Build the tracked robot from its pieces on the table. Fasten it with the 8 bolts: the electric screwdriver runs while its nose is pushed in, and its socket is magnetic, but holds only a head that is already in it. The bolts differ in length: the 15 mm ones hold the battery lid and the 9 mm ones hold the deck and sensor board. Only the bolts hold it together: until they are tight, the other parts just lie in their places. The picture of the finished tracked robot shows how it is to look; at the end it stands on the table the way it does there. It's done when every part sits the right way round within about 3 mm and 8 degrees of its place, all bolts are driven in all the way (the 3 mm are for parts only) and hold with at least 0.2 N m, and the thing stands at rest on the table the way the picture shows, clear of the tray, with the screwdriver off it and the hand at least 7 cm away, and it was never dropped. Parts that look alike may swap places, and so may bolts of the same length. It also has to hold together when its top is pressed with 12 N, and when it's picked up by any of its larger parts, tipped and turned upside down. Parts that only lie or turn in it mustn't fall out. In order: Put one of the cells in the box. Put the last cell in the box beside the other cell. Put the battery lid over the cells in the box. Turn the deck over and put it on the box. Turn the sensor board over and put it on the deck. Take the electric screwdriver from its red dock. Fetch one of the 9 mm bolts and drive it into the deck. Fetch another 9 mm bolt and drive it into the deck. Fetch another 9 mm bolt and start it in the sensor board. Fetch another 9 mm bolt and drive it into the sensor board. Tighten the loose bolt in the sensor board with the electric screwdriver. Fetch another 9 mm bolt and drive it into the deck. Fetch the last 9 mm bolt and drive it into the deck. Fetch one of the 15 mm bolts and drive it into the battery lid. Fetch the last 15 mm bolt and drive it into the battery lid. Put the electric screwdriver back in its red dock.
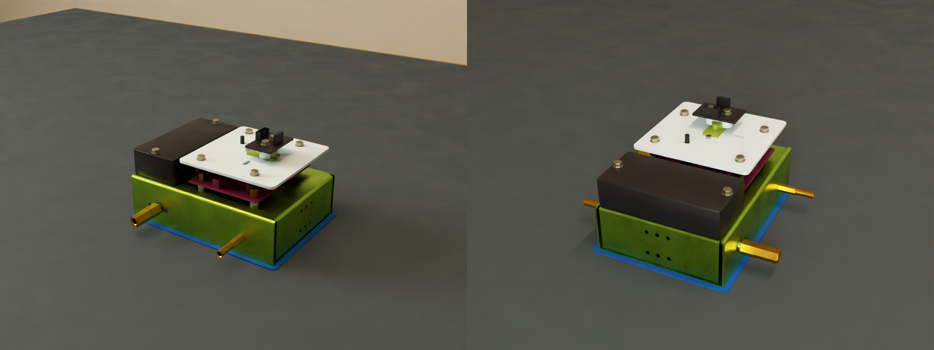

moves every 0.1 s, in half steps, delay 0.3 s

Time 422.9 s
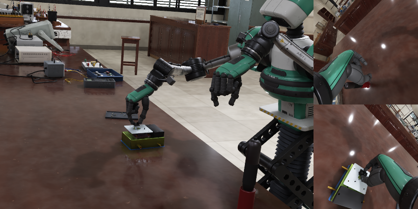C515 R494614599501600500409501459006t516532624i515563625m507544569r490541562l479540556e552577686 L556568515501600500593499536019t515477624i515429626m506456574r491460566l479461559e650561501

hold
hold
hold
hold
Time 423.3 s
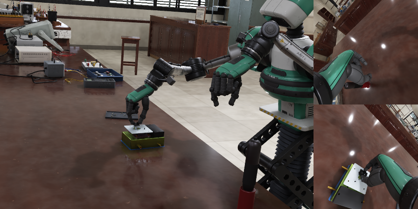C515 R494614599501600500409501459006t516532624i515563625m507544569r490541562l479540556e552577686 L556568515501600500593499536019t515477624i515429626m506456574r491460566l479461559e650561501

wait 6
R500502500503502500500
R501504499506504503500
R502506496507504505500
R501508499506502503500
R501508499
R500506500501500501500
hold
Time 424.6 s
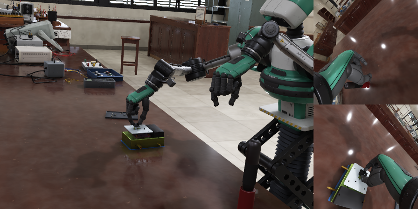C515 R494615599499600503408500461006t515532624i515563625m507544569r490541562l479540556e552577685 L556568515501600500593499536019t515477624i515429626m506456574r491460566l479461559e650561501

hold
R500502500i500498500
R500502500l501500499
hold
